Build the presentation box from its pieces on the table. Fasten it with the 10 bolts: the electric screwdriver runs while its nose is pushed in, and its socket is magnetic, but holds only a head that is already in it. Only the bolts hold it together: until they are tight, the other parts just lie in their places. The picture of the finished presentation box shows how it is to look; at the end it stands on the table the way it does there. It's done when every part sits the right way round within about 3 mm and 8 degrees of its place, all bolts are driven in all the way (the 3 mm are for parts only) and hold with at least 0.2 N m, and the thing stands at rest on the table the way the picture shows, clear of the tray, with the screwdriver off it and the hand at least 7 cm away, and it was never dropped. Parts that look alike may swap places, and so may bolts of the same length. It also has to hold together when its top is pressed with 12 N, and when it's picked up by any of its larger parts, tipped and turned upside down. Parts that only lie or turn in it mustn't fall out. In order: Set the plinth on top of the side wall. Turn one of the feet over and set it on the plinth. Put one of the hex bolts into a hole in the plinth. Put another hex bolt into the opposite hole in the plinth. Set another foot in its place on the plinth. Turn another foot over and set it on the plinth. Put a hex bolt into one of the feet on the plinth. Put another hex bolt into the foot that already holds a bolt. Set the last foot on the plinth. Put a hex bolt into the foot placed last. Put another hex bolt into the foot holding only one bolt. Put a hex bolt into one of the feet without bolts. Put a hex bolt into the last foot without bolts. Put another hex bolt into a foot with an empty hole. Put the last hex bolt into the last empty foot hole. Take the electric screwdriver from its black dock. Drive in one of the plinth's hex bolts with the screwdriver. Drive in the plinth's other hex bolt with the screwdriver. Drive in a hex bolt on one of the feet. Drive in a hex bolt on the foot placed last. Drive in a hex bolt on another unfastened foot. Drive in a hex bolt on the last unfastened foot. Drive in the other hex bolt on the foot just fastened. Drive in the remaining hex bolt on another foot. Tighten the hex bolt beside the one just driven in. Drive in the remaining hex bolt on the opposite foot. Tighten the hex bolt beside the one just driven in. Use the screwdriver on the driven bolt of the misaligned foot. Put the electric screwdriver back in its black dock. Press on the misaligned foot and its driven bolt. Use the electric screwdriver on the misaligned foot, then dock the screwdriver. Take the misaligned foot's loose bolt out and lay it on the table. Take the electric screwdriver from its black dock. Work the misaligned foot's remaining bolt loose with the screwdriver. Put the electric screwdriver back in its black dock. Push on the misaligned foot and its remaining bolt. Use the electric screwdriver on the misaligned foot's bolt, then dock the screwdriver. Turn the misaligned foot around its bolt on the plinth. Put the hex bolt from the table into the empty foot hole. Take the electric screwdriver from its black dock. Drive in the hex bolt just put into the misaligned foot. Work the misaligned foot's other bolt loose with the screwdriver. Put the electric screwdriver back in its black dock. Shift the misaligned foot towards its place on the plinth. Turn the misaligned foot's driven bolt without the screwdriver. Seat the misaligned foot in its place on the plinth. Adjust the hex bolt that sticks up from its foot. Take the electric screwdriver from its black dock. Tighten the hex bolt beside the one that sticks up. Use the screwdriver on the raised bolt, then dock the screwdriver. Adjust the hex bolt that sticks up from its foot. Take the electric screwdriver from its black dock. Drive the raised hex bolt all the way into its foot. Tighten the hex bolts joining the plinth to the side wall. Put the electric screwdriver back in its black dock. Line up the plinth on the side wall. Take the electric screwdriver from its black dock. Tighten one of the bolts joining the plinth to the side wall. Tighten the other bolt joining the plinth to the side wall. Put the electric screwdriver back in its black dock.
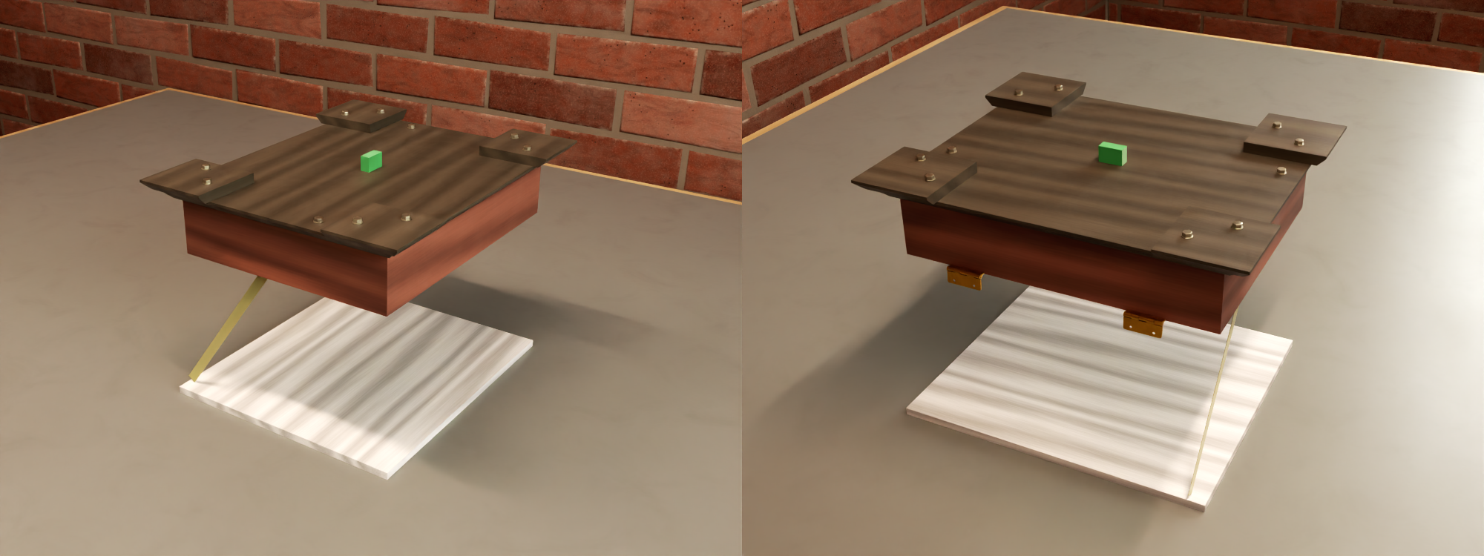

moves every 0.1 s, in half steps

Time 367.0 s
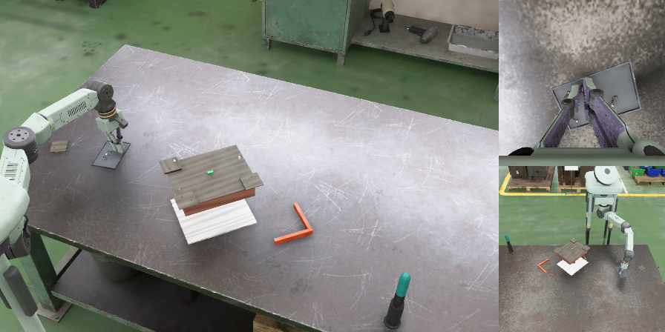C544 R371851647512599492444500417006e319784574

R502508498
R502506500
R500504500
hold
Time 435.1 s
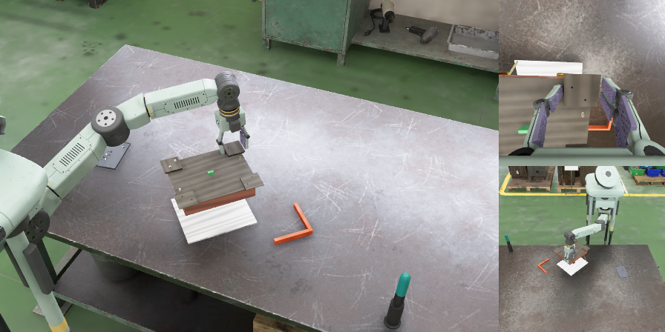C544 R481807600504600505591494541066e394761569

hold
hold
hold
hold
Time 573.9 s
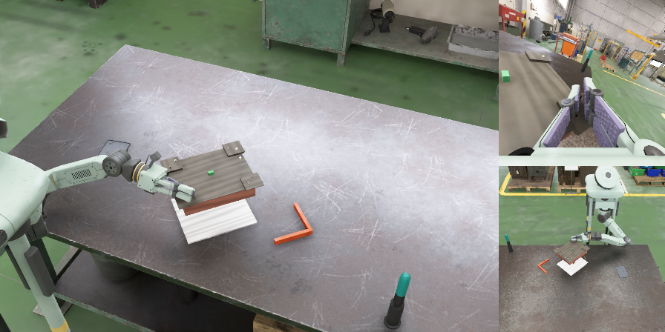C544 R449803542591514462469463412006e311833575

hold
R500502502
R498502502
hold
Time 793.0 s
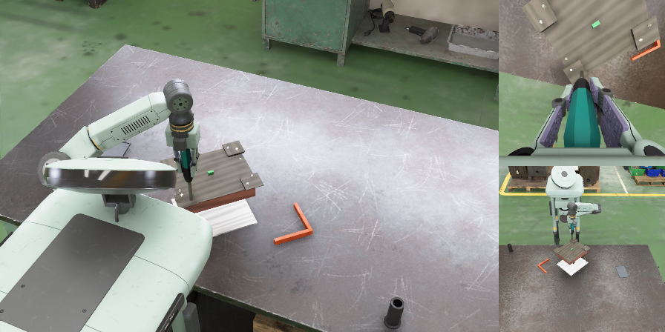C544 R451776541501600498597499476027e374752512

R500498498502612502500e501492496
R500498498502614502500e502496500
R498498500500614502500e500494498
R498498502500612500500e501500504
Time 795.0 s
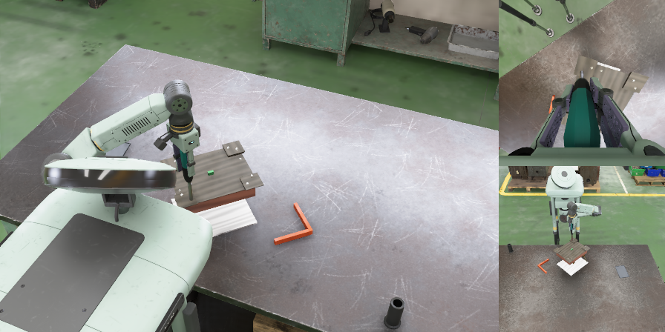C544 R451776541501600499440501580027e374756516

hold
hold
hold
R500504500
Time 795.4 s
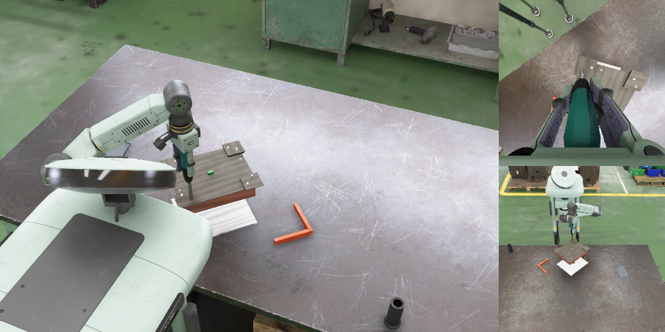C544 R451776541501600500441501581027e374757516

R500514500
R500508500
R500494502
R500490502
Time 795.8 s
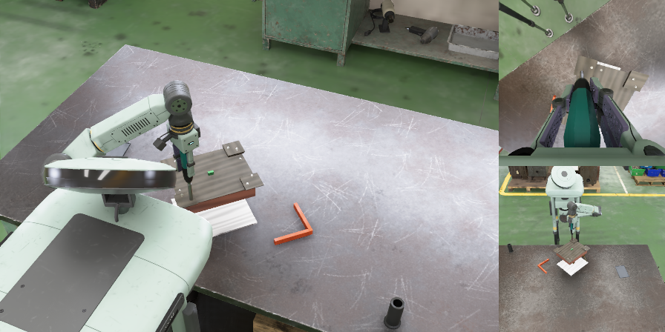C544 R451776541501600500441501581027e374757516

R500498500
hold
hold
R500506502500500500500
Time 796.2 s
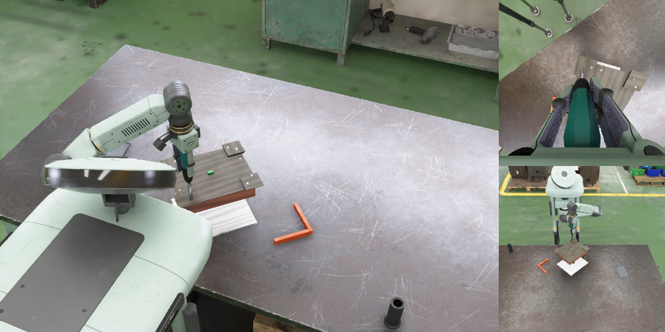C544 R451776541501600500441501581027e374757516

R500514502
R500508502
R500494500
R500490500
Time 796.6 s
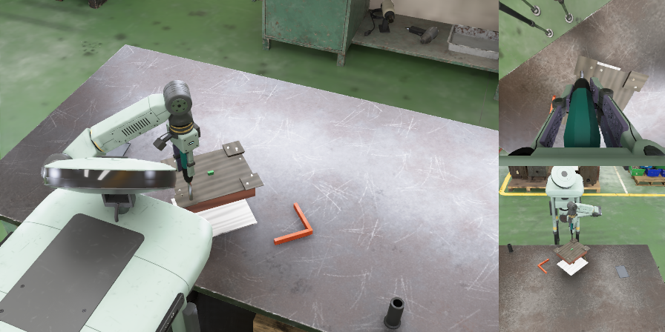C544 R451776541501600500441501581027e374757517

R500498500e499496496
hold
hold
R500506500
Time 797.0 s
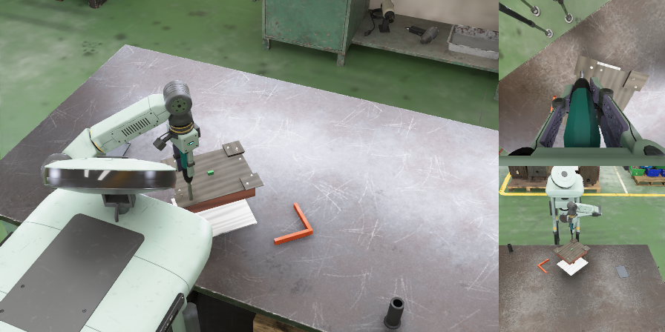C544 R451776541501600500441501581027e374757516

R500516500
R500510500
R500492502
R502490502
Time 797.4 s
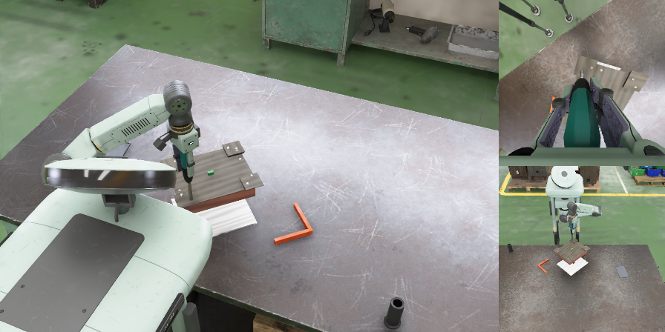C544 R451776541501600500441501581027e374757516

R502498500
hold
R500498500
R500506500
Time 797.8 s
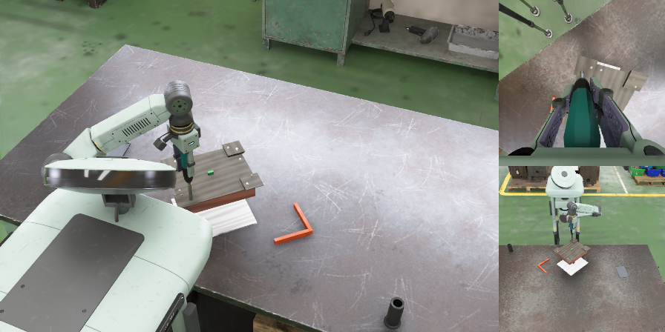C544 R451776541501600500441501581027e374757517

R500516500
R500510500
R500494502
R500490502
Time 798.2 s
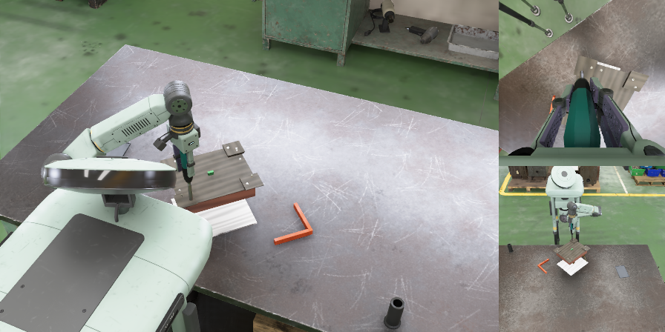C544 R451776541501600500441501581027e374757517

R500498500
R500498500
hold
hold
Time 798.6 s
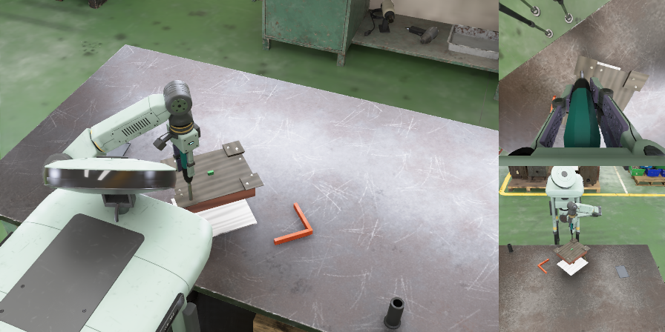C544 R451776541501600500441501581027e374757517

hold
hold
hold
R500496500
R500494500
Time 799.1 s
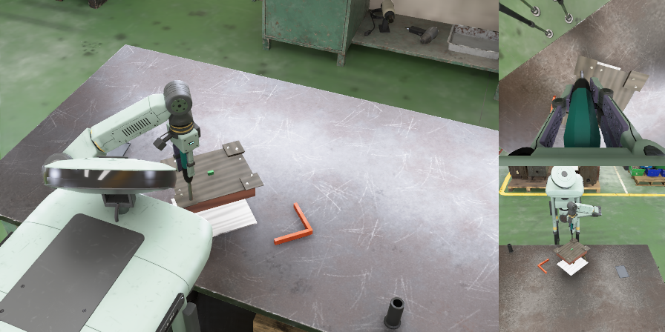C544 R451776541501600500441501581027e374757517

R500492500e499490494
R500490500
R502488500
hold
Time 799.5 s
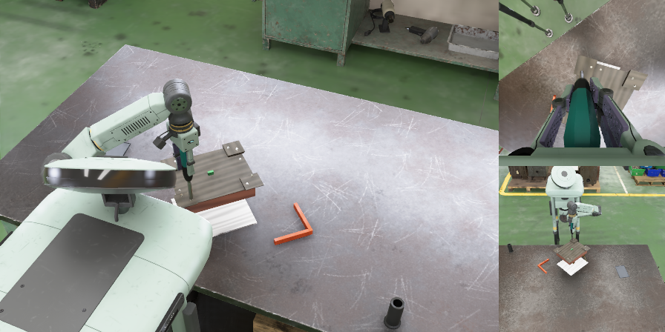C544 R451775541501600500441501581027e374756516

hold
hold
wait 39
R500496500
R500492500500496500500
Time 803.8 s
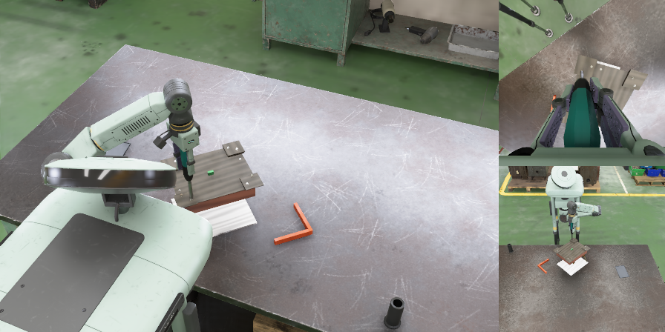C544 R451775541501600500441501581027e374756516

R500488500500486500500
R498486500500462500500
R498486500500436500500
R498490500500412500500e497462468
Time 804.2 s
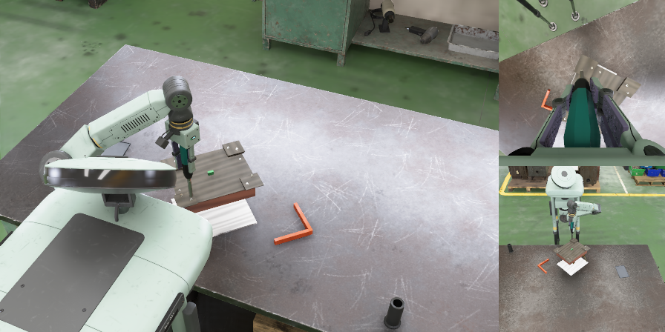C544 R451772541501600500423501563027e374751513

R498496500500396500500e499478480
R496498501500386500500e501494494
R496498503500384500500e500502502
R496498503500384500500e500500502
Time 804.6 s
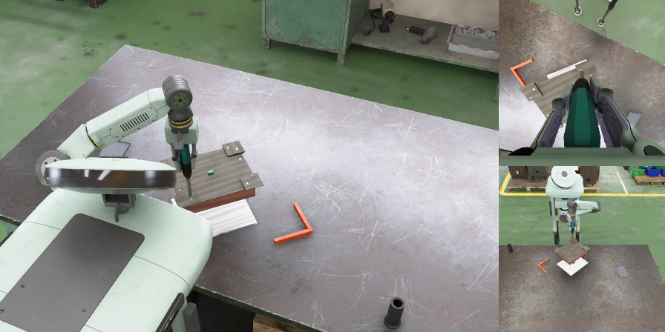C544 R450772541500600501400500492027e374748510

R496500503500384500500e500496498
R494498503500384500500e500500498
R494496503500384500500e500502502
R494498503500384500500e500502502
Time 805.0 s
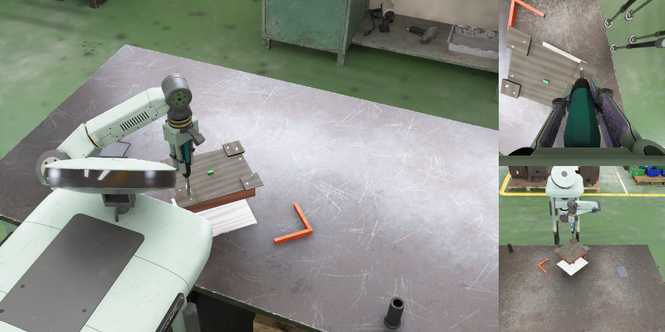C544 R449772542500600500439500421027e374748510

R494498503500384500500e500502502
R494498503500384500500e500502500
R494498503500384500500e500500498
R494498503500386502500e500498498
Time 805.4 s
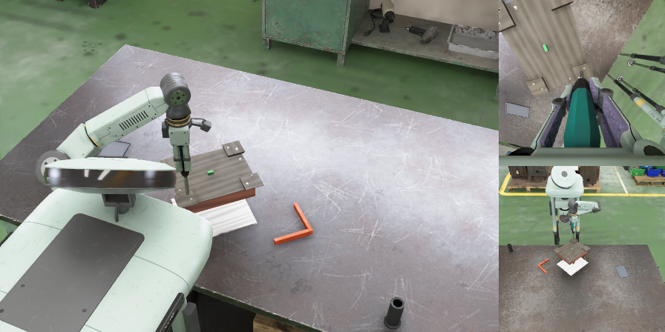C544 R448772543499600499506499400027e374748510

R494498503500384502500e499498496
R496498503500386500500e498502498
R496498503500382500500e497500496
R496498503500384500500e498502498
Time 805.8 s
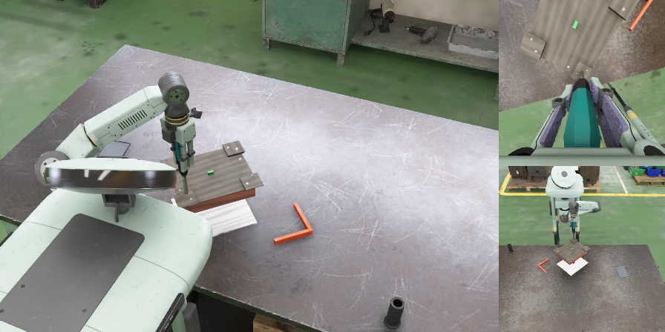C544 R447772543500600498583499445027e373748510

R496498503500384502500e498500498
R496498503500386502500e498504500
R496496503500384502500e497500496
R496498503500382500500e496502499
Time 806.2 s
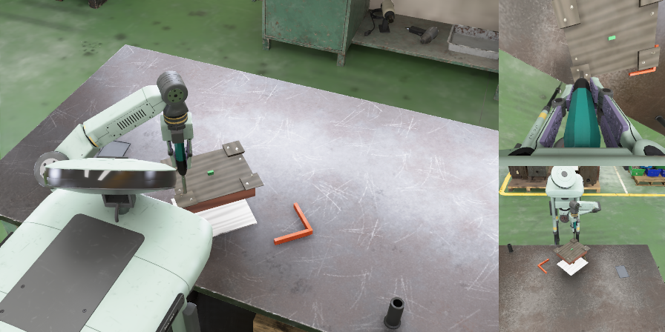C544 R447772544500600498597500524027e373749509

R496496501502386500500e495500497
R498498500502386502500e498500498
R498498500500388502500e500500498
R500498500500390502500e502498498
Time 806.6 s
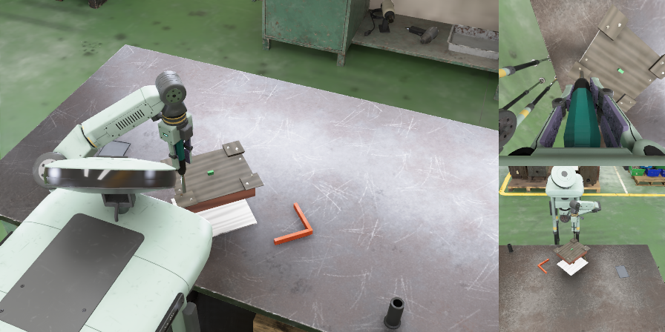C544 R446771544500600499549501587027e372749509

R498498500500400500500e500500498
R500498500500424500500e500500500
R500498500500450500500e499504506
R500498500500476500500
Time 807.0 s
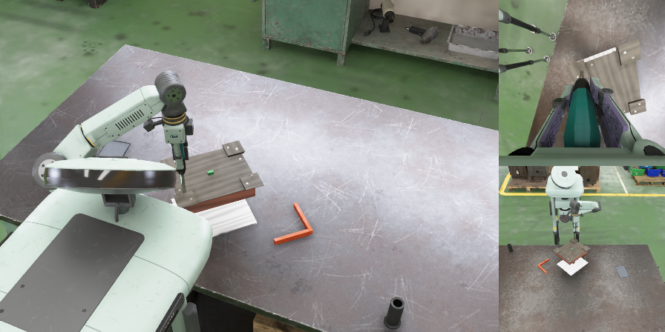C544 R446771544501600499496501600027e372749509

hold
hold
hold
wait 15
R498500500
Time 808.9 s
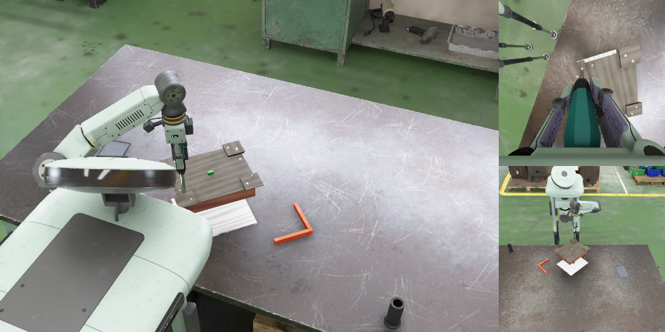C544 R446771545501600499493501600027e372749509

R496502499
R492504499e494500487
R490506500502500500500
R492506499
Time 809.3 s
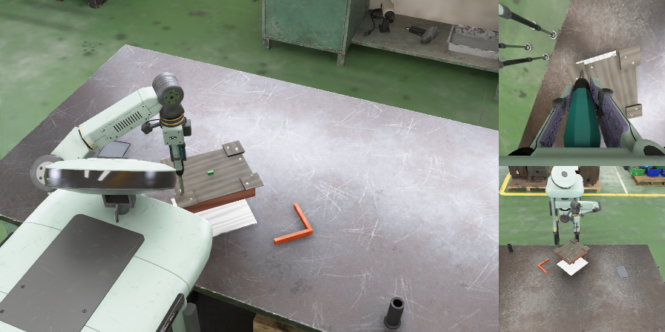C544 R444773544501600500493500600027e371750507

R492506499
R494506499
R496506501
R500504500
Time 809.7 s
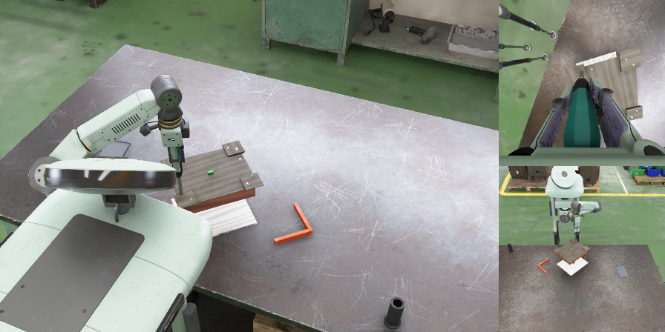C544 R443774544501600500493500600027e370751506

R500504500
R500506500
R500508500
R500508500
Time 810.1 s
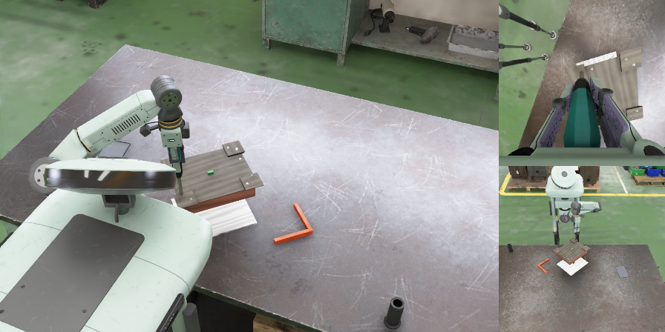C544 R443774544501600500493500600027e370751506

R500508500
R500508500
R500508502500500500500e497496494
Re498490488
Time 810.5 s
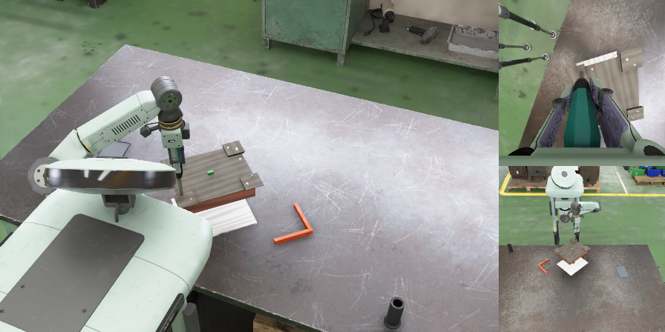C544 R443775544501600500493500600027e370751506

hold
Re497494492
hold
hold
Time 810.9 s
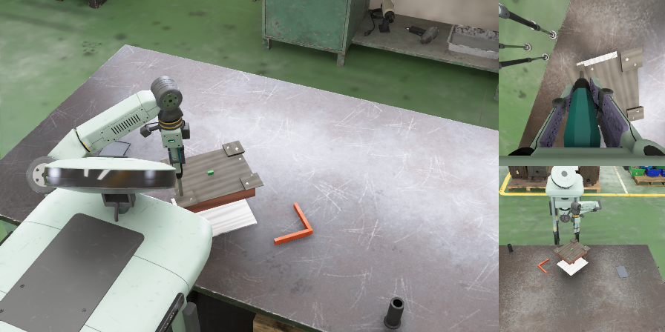C544 R443775544501600500493500600027e369749505

R500506500
hold
hold
R498506502
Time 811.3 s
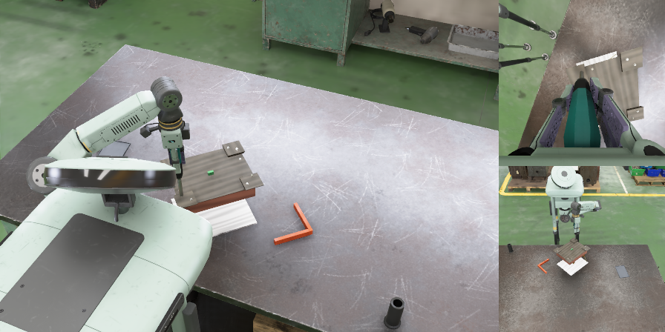C544 R443775544501600500492500600027e369749505

hold
R500506502
hold
hold
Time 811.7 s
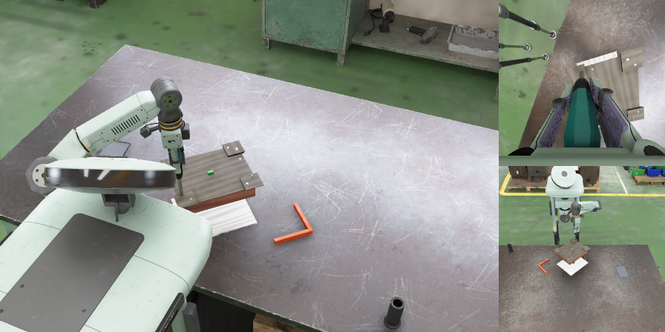C544 R443776544501600500492500600027e369749505

hold
hold
hold
R500506502
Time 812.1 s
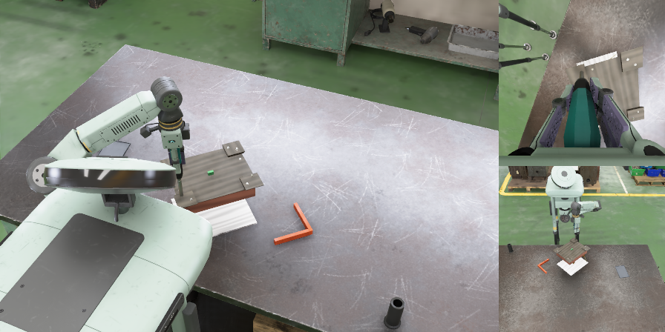C544 R443776544501600500492500600027e369749505

hold
hold
R500506500
hold
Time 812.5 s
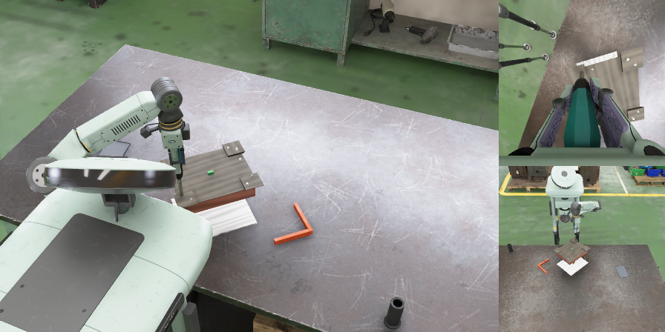C544 R443776544501600500492500600027e369749505

hold
R498506502
hold
hold
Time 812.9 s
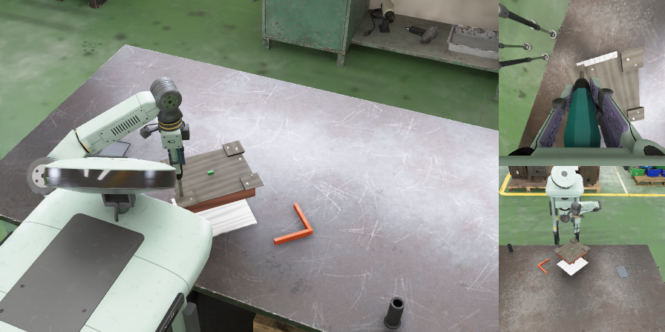C544 R443776544502600500493501600027e369750505

R500504500
R500500500
R500498500
hold
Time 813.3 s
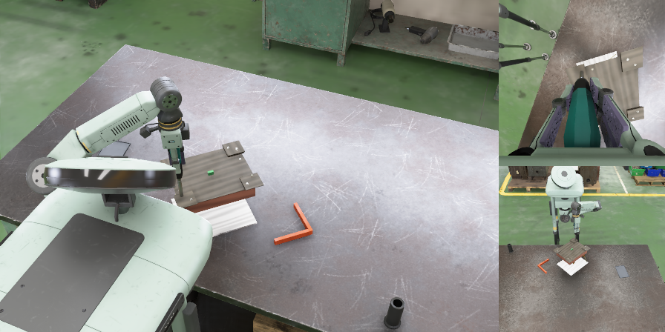C544 R443776544501600500493500600027e369749504

hold
hold
hold
R500504500
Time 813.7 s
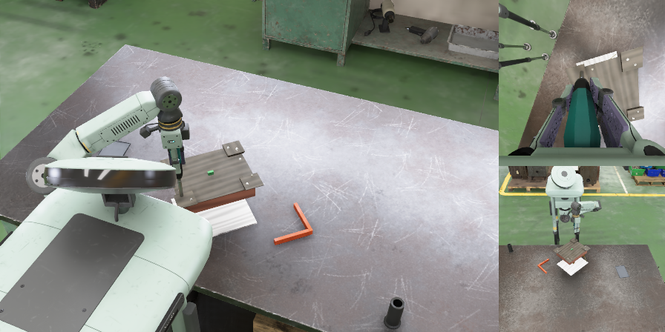C544 R443776544502600500493500600027e369749504

R500512500
R500518500
hold
R500508502
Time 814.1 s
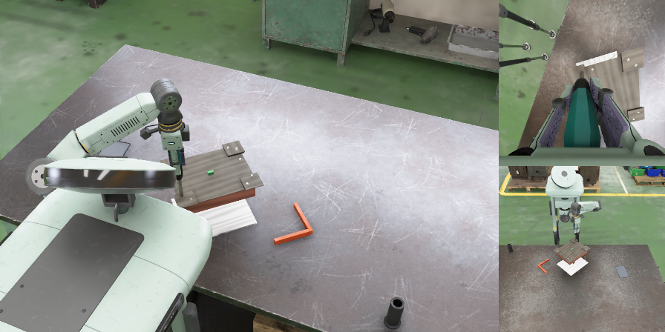C544 R443777544502600500492500600027e369750504

hold
hold
R500508500
hold
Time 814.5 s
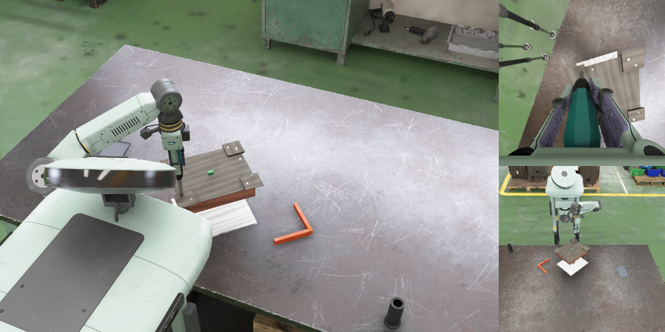C544 R443777544501600500492500600027e369750504

hold
hold
hold
hold
